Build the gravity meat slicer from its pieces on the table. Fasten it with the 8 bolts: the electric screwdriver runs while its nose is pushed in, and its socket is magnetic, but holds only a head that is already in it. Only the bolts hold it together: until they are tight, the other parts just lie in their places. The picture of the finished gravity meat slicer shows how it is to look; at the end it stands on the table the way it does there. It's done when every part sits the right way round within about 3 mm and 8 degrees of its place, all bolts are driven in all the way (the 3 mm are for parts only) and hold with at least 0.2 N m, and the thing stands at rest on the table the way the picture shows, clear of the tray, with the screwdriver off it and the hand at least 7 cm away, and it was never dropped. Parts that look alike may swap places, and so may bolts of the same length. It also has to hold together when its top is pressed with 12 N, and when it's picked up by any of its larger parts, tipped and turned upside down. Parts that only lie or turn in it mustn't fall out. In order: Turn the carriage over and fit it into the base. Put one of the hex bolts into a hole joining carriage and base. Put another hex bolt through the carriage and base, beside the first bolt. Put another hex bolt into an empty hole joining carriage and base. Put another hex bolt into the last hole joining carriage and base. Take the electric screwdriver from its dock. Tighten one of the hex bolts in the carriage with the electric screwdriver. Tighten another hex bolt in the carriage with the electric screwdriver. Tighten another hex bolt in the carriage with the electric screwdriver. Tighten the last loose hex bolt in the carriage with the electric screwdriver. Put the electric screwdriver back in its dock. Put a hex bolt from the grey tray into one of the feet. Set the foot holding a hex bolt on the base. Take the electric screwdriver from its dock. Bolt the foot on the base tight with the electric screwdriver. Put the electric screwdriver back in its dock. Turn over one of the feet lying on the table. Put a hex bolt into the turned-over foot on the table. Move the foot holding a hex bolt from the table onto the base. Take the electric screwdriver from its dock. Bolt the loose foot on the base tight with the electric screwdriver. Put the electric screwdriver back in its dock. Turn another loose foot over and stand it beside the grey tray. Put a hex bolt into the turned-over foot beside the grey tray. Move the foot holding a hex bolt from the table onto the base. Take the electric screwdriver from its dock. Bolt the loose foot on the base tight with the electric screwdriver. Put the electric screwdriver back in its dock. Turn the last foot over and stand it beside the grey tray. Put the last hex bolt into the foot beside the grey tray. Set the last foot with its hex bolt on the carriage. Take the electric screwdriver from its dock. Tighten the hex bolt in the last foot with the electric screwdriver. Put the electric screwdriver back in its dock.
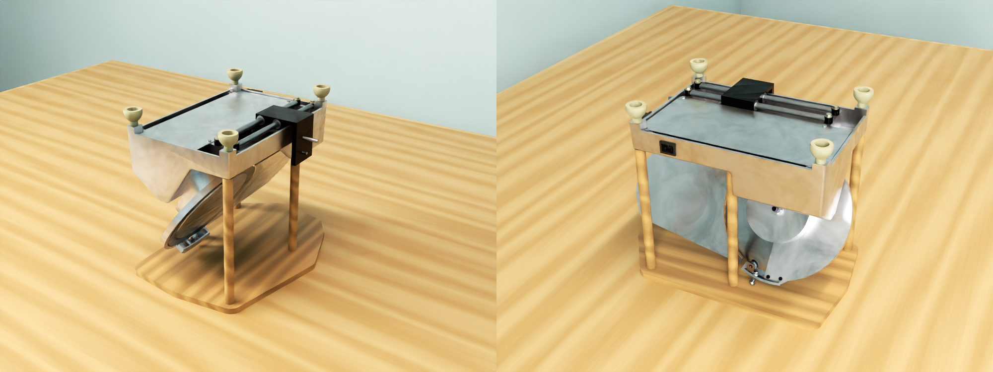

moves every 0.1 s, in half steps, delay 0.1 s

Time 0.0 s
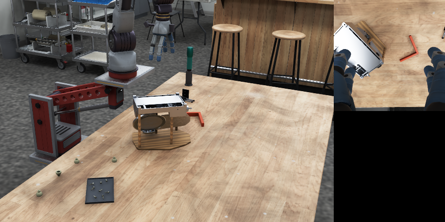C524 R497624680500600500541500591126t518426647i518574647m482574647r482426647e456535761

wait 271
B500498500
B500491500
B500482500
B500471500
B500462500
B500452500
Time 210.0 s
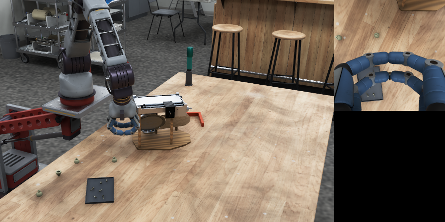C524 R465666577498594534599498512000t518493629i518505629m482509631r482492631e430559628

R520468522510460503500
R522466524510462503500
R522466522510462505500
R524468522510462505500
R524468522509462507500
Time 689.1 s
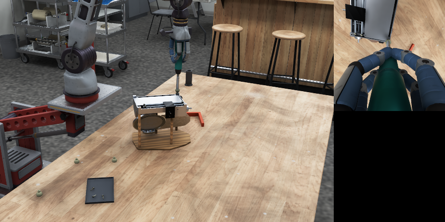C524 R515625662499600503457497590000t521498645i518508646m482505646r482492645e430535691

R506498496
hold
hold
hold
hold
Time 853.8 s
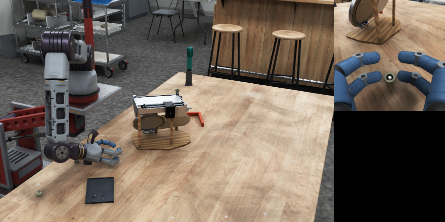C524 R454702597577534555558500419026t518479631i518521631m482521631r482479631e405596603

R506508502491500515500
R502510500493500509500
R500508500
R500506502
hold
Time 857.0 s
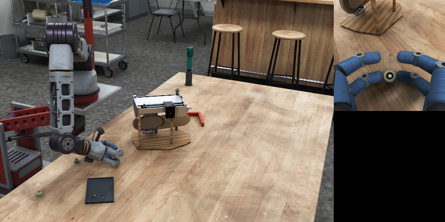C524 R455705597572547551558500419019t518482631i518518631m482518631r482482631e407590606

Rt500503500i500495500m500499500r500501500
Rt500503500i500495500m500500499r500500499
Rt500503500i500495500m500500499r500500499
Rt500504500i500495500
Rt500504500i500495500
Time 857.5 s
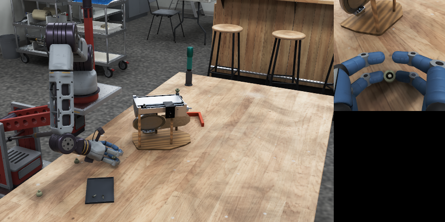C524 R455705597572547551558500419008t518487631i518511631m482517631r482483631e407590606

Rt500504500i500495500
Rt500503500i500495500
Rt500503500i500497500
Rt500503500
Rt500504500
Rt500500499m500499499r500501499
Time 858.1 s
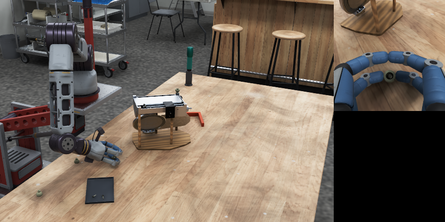C524 R455705597572547551558500419000t518493631i518506632m482517631r482483631e407590606

Rt500501498i500495497m500495498r500505498
Ri500494496
Rt500502498r500505498
hold
hold
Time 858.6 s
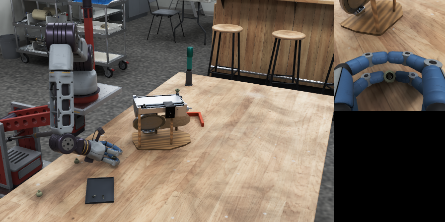C524 R455705597572547551558500419000t518492630i518504630m482516630r482484630e407590606

hold
hold
hold
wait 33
R500496500
R500494500
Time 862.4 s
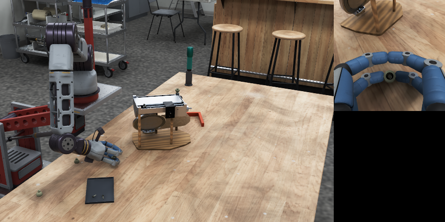C524 R455705597572547551558500419000t518492630i518504630m482516630r482484630e407590606

R500488500
R498486498
R498478498
R500476498
R500478500
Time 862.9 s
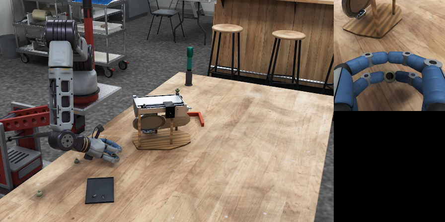C524 R455701597572547551558500419000t518492630i518504630m482516630r482484630e407588607

R500488502
R500494502
hold
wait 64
R502496502
R502490504500498500500
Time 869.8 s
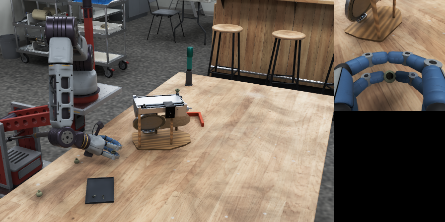C524 R455699597572547551558500419000t518492630i518504630m482516630r482484630e407585608

R503482510500496500500
R505474514500494500500
R507464519500494500500
R509454519500492500500
R508450523500490500500
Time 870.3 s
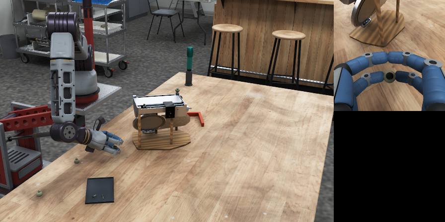C524 R456692600570547554561500421000t518492630i518504630m482516630r482484630e409579612

R508450525500490500500
R508450527500492500500
R508450527500492500500
R508452527500490498500
R506454527502490498500
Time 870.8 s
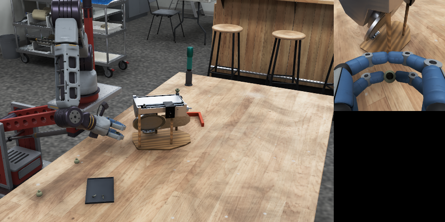C524 R458681606566548558566500425000t518492630i518504630m482516630r482484630e411570619

R506452527502490500500
R508450525500490500500
R510448525500490500500
R508450525500490500500
R508450525500492500500
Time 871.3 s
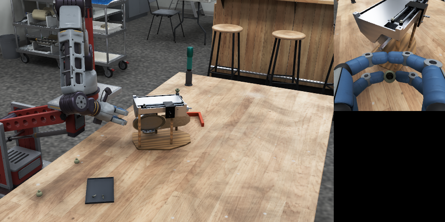C524 R460667614560547565573500432000t518492630i518504630m482516630r482484630e413560629

R508450525500492500500
R508448527502490500500
R506450527502490500500
R508452527500490498500
R508456527500490498500
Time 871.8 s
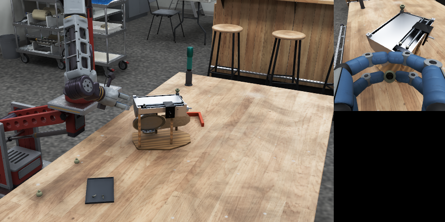C524 R461654621555547569578500438000t518492630i518504630m482516630r482484630e414552638

R510464531500490500500
R511472537502492500500
R512482545500490500500
R514494549500490500500
R514502553500490500500
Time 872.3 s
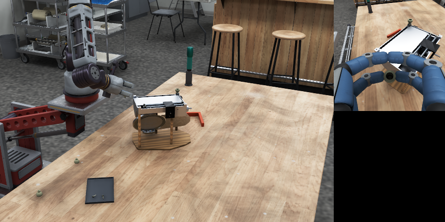C524 R464647629550547573583500444000t518492630i518504630m482516630r482484630e416548644

R514506553502492500500
R514506553500492500500
R514504553500490500500
R514506553500490500500
R514506551500490500500
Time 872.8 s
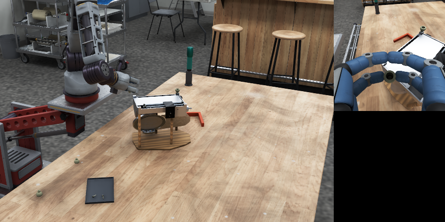C524 R467648643544547577587500451000t518492630i518504630m482516630r482484630e419545650

R516504551500492500500
R514504547500492500500
R513504543500492500500
R509504535500494500500
R506502525500496500500
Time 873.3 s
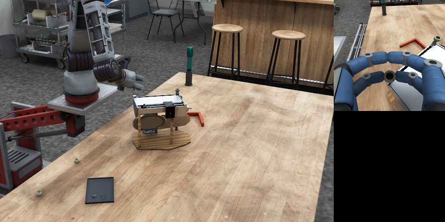C524 R471650656537547580591500458000t518492630i518504630m482516630r482484630e423543656

R503502514
R502502506
hold
R500500500
hold
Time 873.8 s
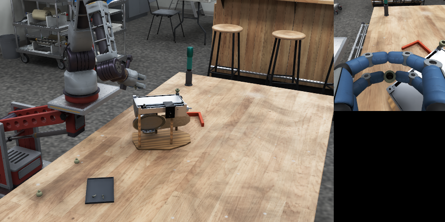C524 R471650659536547580591500459000t518492630i518504630m482516630r482484630e424543656

hold
hold
hold
hold
hold
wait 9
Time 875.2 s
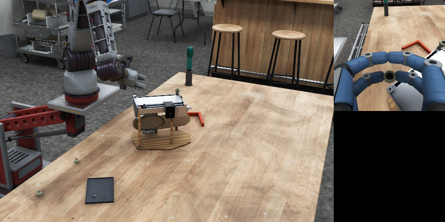C524 R471650659536547580591500459000t518492630i518504630m482516630r482484630e424543656

hold
hold
hold
hold
hold
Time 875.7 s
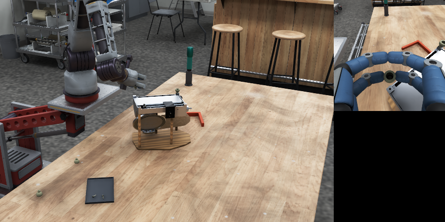C524 R471650659536547580591500459000t518492630i518504630m482516630r482484630e424543656

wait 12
R500504498
R498506496500500498500
R494510494
R494512494498500498500
R496514494498500498500
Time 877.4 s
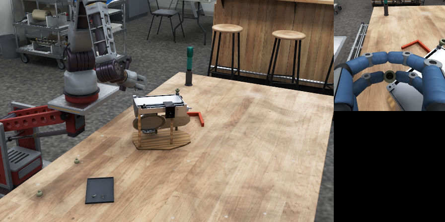C524 R471651658537547580591499459000t518492630i518504630m482516630r482484630e424543655

R496512496
R498510496
R498506498
hold
hold
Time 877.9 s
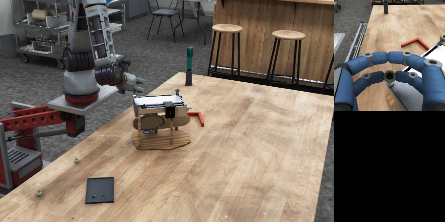C524 R470654657537547580591498459000t518492630i518504630m482516630r482484630e424545652

hold
hold
hold
hold
hold
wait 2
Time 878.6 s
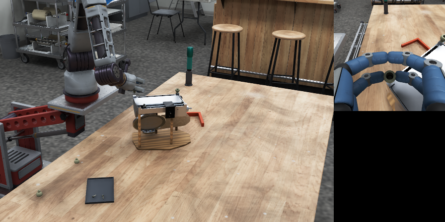C524 R470654657537547580591498459000t518492630i518504630m482516630r482484630e424545653

hold
hold
hold
hold
hold
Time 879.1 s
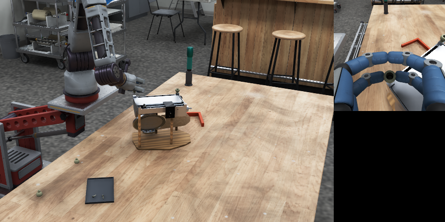C524 R470654657537547580591498459000t518492630i518504630m482516630r482484630e424545653

hold
hold
hold
hold
hold
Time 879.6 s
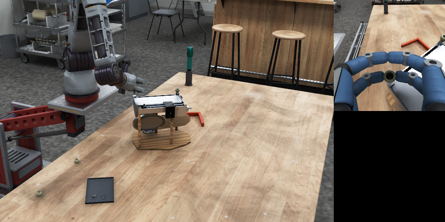C524 R470654657537547580591498459000t518492630i518504630m482516630r482484630e424545653

hold
hold
hold
hold
hold
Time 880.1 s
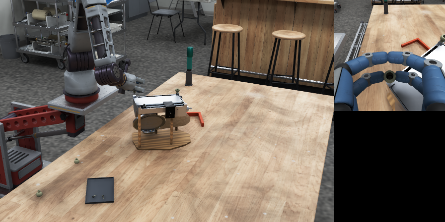C524 R470654657537547580591498459000t518492630i518504630m482516630r482484630e424545653

hold
hold
hold
hold
hold
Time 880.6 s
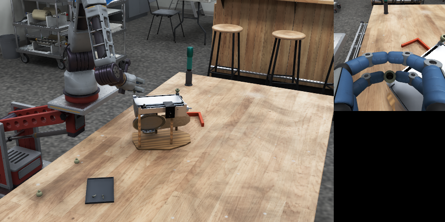C524 R470654657537547580591498459000t518492630i518504630m482516630r482484630e424545653

hold
hold
hold
R500504500
R500506500
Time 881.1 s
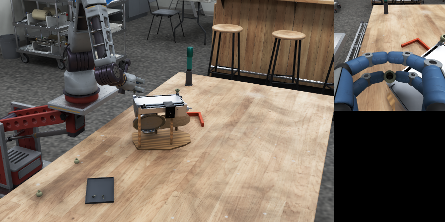C524 R470654657537547580591498459000t518492630i518504630m482516630r482484630e424545652

R500508498500500502500
R500508498
hold
hold
hold
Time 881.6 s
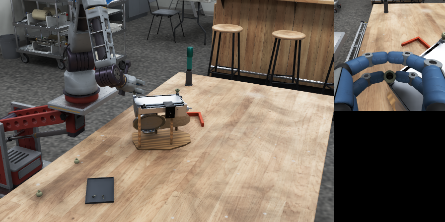C524 R470656657537548580591499459000t518492630i518504630m482516630r482484630e425546651

hold
hold
hold
hold
hold
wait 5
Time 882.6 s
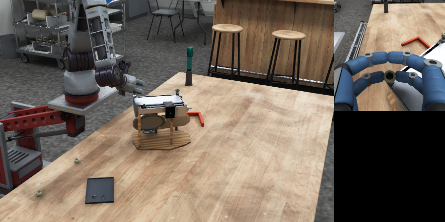C524 R470656657537548580591499459000t518492630i518504630m482516630r482484630e425546651

hold
hold
hold
hold
hold
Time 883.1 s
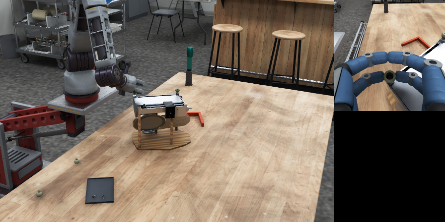C524 R470656657537548580591499459000t518492630i518504630m482516630r482484630e425546651

hold
hold
hold
hold
hold
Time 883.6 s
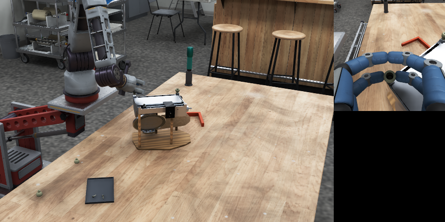C524 R470656657537548580591499459000t518492630i518504630m482516630r482484630e425546651

hold
hold
R500504500
R500506500
R500508500
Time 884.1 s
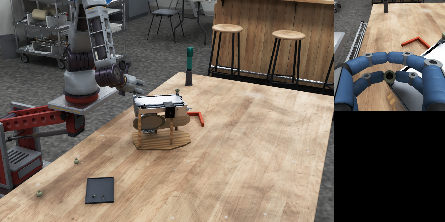C524 R470656657537548580591499459000t518492630i518504630m482516630r482484630e425546651

R500508500
R500508500
R500506500
hold
hold
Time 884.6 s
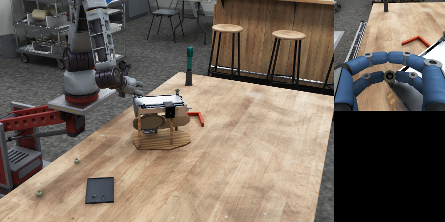C524 R470658657537548580591499459000t518492630i518504630m482516630r482484630e426547650

hold
hold
hold
hold
hold
